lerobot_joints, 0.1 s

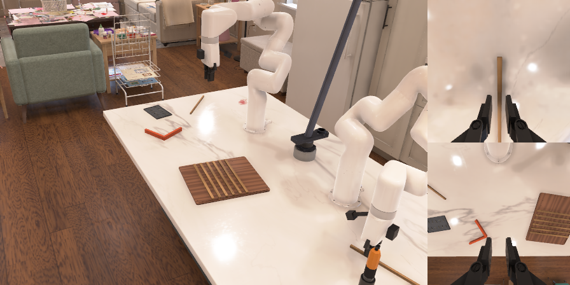R joints 26 -44 -17 135 -12 88 -166, 329 -330 1091, 0 0 -100, 0 100 0, 22. L joints 18 -42 -88 154 -62 49 -92, 213 612 802, 0 0 -100, -96 -27 0, 22. Camera 1141 1253 1740, -41 -77 -49, -89 46 2
{"right_j1.pos": 25.9, "right_j2.pos": -43.8, "right_j3.pos": -16.9, "right_j4.pos": 134.7, "right_j5.pos": -11.5, "right_j6.pos": 87.7, "right_j7.pos": -166.0, "right_grip.pos": 25, "left_j1.pos": 18.0, "left_j2.pos": -41.9, "left_j3.pos": -87.7, "left_j4.pos": 154.2, "left_j5.pos": -62.4, "left_j6.pos": 48.8, "left_j7.pos": -91.5, "left_grip.pos": 25}

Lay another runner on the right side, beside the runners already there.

{"right_j1.pos": 25.9, "right_j2.pos": -43.8, "right_j3.pos": -16.9, "right_j4.pos": 134.7, "right_j5.pos": -11.5, "right_j6.pos": 87.7, "right_j7.pos": -166.0, "right_grip.pos": 25, "left_j1.pos": 20.2, "left_j2.pos": -41.0, "left_j3.pos": -91.3, "left_j4.pos": 154.2, "left_j5.pos": -64.5, "left_j6.pos": 46.7, "left_j7.pos": -90.6, "left_grip.pos": 25}
